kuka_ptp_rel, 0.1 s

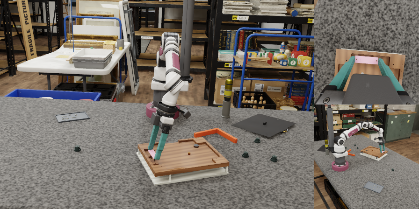R joints -4 60 58 -35 70 62, 556 -14 75, 10 -23 -97, -93 -36 0, 64. Camera 1596 27 608, -94 -3 -33, -5 100 4

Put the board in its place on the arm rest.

GRIP(56.6)
